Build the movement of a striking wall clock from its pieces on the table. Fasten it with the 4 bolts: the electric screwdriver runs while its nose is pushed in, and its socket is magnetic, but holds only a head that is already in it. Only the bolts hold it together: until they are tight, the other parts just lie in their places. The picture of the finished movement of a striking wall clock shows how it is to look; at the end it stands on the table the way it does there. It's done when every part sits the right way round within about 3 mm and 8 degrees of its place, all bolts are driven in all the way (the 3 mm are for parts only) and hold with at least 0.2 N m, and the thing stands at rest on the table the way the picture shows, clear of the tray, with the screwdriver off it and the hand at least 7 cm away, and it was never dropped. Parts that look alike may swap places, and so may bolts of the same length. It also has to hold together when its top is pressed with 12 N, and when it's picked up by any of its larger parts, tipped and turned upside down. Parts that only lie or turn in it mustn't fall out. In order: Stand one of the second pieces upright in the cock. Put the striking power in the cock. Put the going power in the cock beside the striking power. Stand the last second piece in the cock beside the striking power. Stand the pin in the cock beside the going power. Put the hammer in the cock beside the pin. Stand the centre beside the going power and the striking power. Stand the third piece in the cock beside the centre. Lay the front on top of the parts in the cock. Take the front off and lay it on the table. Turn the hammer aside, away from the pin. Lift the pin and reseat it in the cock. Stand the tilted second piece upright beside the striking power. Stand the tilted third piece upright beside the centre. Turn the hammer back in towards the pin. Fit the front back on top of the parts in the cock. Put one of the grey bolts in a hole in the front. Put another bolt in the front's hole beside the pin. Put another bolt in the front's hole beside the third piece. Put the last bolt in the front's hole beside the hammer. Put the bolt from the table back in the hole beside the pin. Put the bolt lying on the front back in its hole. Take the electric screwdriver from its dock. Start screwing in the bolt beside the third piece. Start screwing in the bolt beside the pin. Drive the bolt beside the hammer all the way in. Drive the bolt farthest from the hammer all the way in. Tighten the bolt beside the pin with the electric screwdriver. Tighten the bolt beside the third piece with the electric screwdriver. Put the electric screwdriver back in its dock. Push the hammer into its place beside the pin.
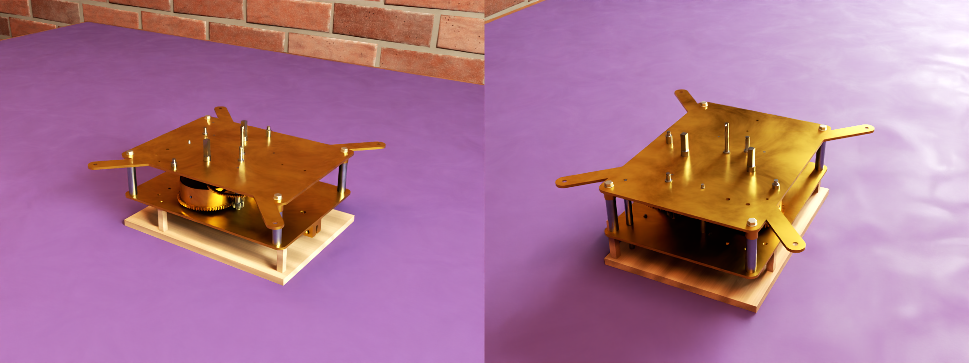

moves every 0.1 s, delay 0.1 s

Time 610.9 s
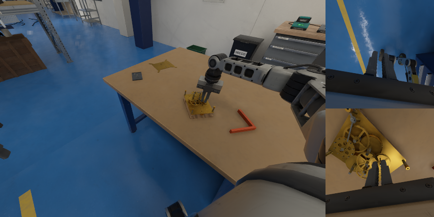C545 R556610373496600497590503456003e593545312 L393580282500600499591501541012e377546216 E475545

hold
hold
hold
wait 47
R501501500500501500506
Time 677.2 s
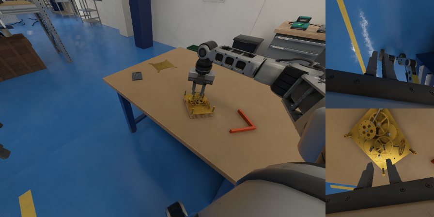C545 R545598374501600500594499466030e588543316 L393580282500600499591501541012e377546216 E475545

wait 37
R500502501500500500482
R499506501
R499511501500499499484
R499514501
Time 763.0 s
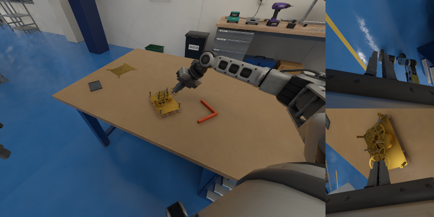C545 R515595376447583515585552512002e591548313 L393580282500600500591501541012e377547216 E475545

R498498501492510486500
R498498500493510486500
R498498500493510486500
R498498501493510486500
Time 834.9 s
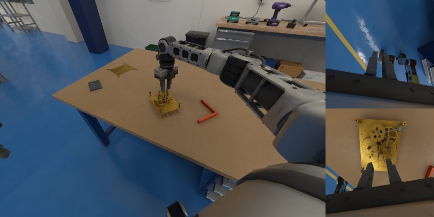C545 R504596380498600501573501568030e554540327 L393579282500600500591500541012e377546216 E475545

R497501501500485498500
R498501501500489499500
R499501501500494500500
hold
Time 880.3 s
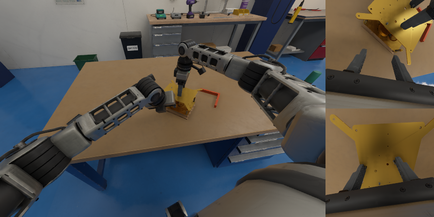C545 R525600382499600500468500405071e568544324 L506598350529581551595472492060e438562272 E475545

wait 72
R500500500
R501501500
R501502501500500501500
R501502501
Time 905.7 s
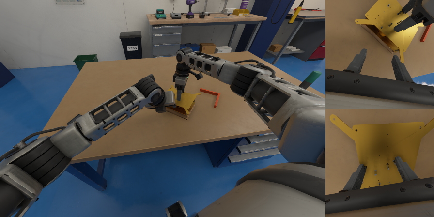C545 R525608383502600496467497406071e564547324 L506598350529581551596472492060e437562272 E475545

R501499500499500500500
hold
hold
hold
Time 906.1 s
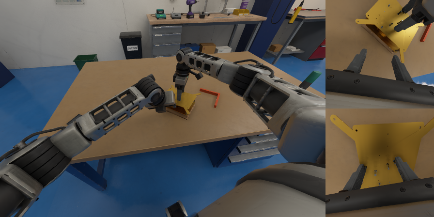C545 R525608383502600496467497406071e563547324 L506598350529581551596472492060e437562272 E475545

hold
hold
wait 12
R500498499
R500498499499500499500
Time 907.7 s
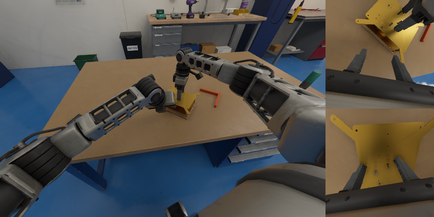C545 R525608383502600496467497406071e563547324 L506598350529581551596472492060e437562272 E475545

hold
R500498500
R501499500
hold
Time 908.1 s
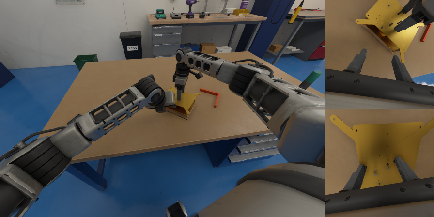C545 R525608383503600495467496406071e562547325 L506598350529581551596472492060e438562272 E475545

R501500500500500500500
R501500500501500500500
R501500500
R500500500501500500500
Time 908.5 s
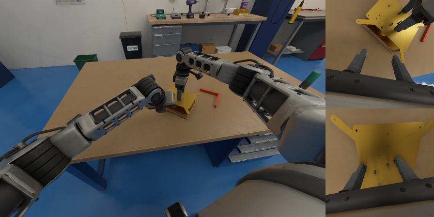C545 R526608383503600496467497406071e563547324 L506598350529581551595471492060e438562272 E475545

R500501500501500500500
hold
hold
hold
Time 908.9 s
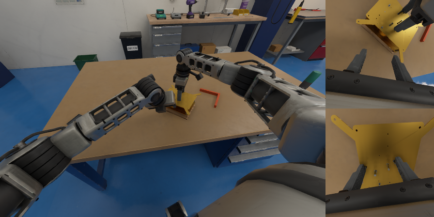C545 R526609383502600498467499406071e564548324 L506598350529581551595472492060e438562273 E475545

hold
hold
hold
hold
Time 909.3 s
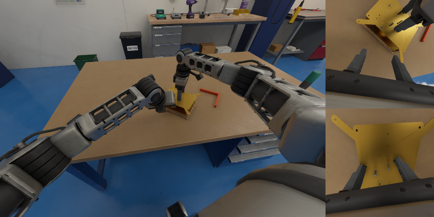C545 R526609383502600498467499406071e564548324 L506598350529581551596472492060e438562272 E475545

hold
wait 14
R500499500499500499500
R499498500497500497500
R499497499497500497500
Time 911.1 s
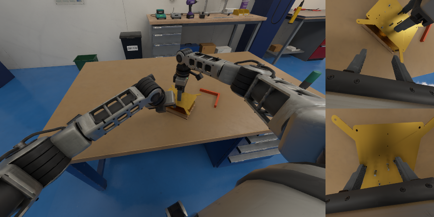C545 R526609383503600497467498406071e563548324 L506598350529581551596472492060e437562272 E475545

R499497499497500499500
hold
hold
hold
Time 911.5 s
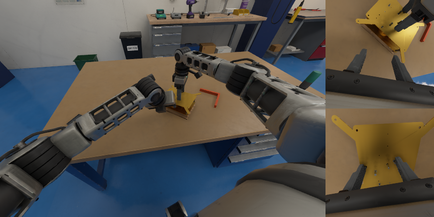C545 R525608383505600494467496406071e560547325 L506598350529581551596472492060e437562272 E475545

hold
R500499499500500500500
hold
R500500499501500500500
hold
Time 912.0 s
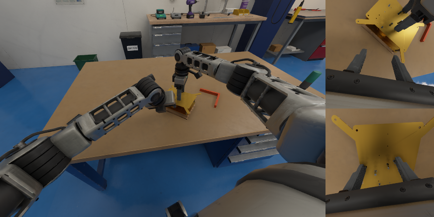C545 R525608383505600494467497406071e561547325 L506598350529581551595471492060e437562272 E475545

R500500499501500500500
hold
R500500500
R500500500500500500500
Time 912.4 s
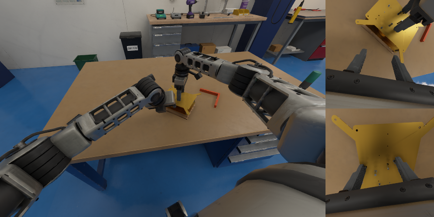C545 R525608383505600496467498406071e562547325 L506598350529581551596472492060e437562272 E475545

hold
hold
hold
hold
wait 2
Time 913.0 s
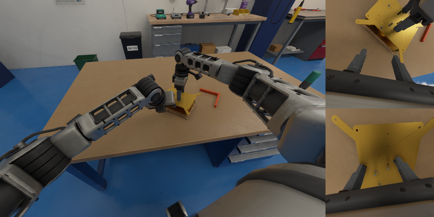C545 R525608383505600497467499406071e562547325 L506598350529581551596472492060e437562272 E475545

hold
hold
hold
hold
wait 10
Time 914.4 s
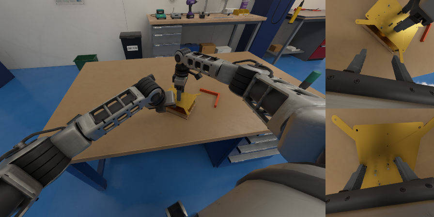C545 R525608383505600497467499406071e562547325 L506598350529581551596472492060e437562272 E475545

R500499499499500499500
R500498499498500499500
R500497500497500499500
R501497501
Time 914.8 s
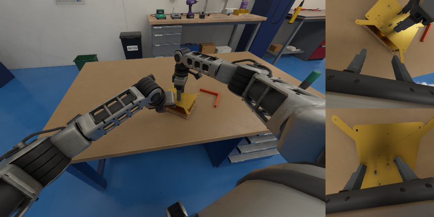C545 R525608382506600495467497406071e562547325 L506598350529581551596472492060e438562272 E475545

R500497500499500500500
hold
R500498499
hold
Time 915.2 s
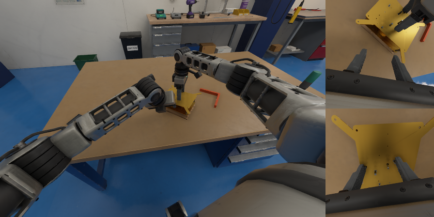C545 R525608383506600494467496406071e560547325 L506598350529581551596472492060e437562272 E475545

hold
R500500500
R500501499501500500500
R500501499502500500500e506498500
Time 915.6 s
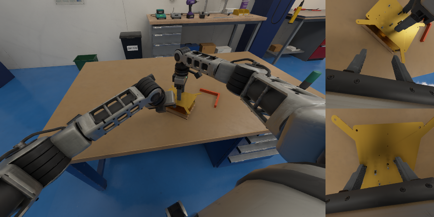C545 R526608383506600494467497406071e561547325 L506598350529581551595471492060e438562272 E475545

hold
R501500500500500500500
hold
hold
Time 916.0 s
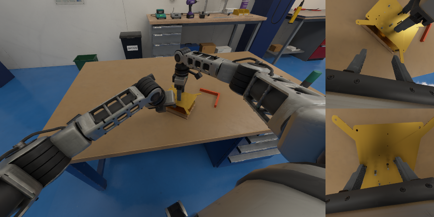C545 R526608382506600496467499406071e562546325 L506597350529581551595471492060e437562272 E475545

R500500499500500500500
hold
hold
hold
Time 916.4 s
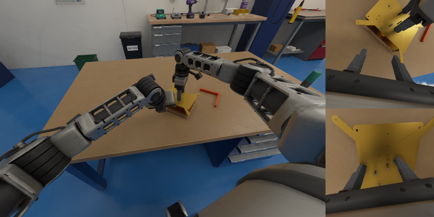C545 R526608382505600497467499406071e563546325 L506597350529581551596472492060e437562273 E475545

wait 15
R500499500
R500499500498500499500
R500498500497500499500
R500497500
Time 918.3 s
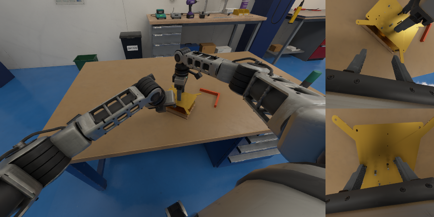C545 R525608382506600495467498406071e562546325 L506597350529581551596472492060e437562273 E475545

R501497500498500500500
hold
hold
R499498500
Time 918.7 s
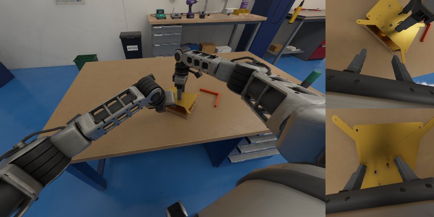C545 R526607382506600493467496406071e561546325 L506597350529581551596472492060e437562272 E475545

hold
R499499500
R499500500501500500500
R499501500502500500500
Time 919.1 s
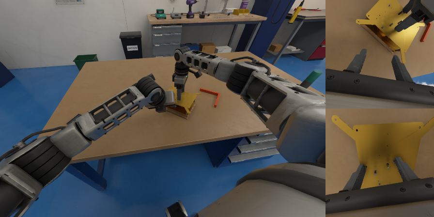C545 R526607383506600494467496406071e560546325 L506597350529581551596472492060e437562272 E475545

hold
R500500500
R500500500501500500500
R500500499
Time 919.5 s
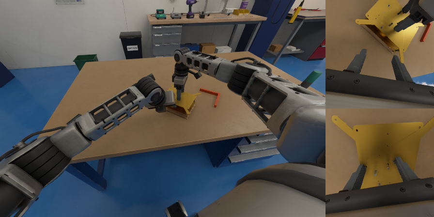C545 R525608383506600496467498406071e561546325 L506597350529581551595471492060e437562273 E475545

hold
hold
R500500500
hold
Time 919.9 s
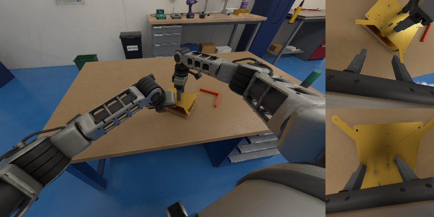C545 R525608383506600497467499406071e562546325 L506597350529581551595471492060e437562273 E475545

hold
hold
hold
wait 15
R501498499
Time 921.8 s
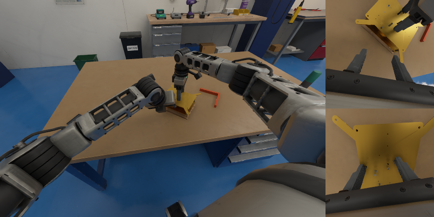C545 R525608383506600497467499406071e562546325 L506597350529581551596472492060e437562273 E475545

R501496499
hold
R499497500
hold
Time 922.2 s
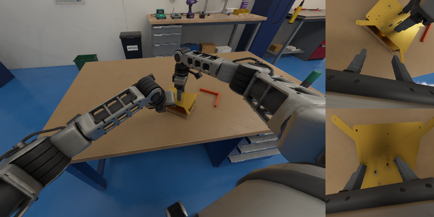C545 R526608382506600497467499406071e562546325 L506597350529581551596472492060e437562272 E475545

R499499500499500500500
R499499500498500500500
R499499500498500499500
hold
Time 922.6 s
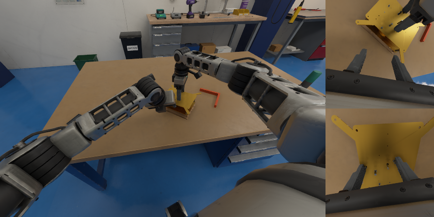C545 R525608383506600495466498406071e561546325 L506597350529581551596472492060e437562272 E475545

R500499500499500499500
hold
R500499499499500500500
hold
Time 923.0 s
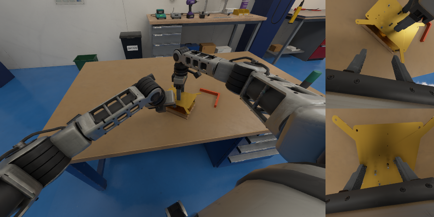C545 R525608383508600494466497406071e560546325 L506597350529581551596472492060e437562272 E475545

hold
hold
hold
hold
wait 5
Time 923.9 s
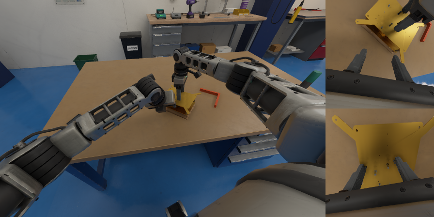C545 R525608383507600494466497406071e560546325 L506597350529581551596472492060e437562272 E475545

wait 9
R500499500
hold
R501499500499500500500
hold
hold
R500500500500500500500
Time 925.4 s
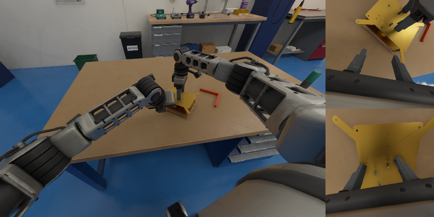C545 R525608383507600494467496406071e560546325 L506597350529581551596472492060e437562272 E475545

R500500500501500500500
R500500500501500500500
R500500500501500500500
R500500500501500500500
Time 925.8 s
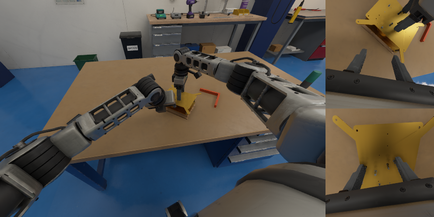C545 R525608383507600495467498406071e560546325 L506597350529581551596472492060e437562272 E475545

R500500499
hold
hold
hold
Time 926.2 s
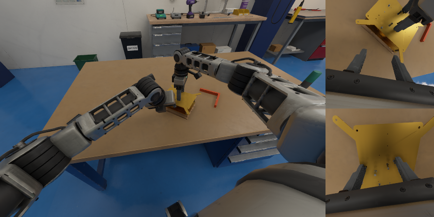C545 R525608383507600497467499406071e561546325 L506597350529581551596472492060e437562273 E475545

hold
hold
hold
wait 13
R500499500
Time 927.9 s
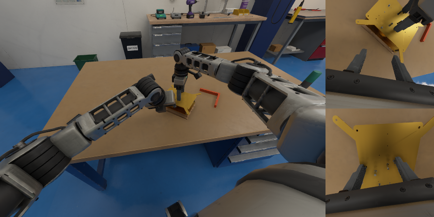C545 R525608383507600497467499406071e561546325 L506597350529581551596472492060e437562273 E475545

R501498500498500499500
R501497500497500499500
R500497500497500500500
hold
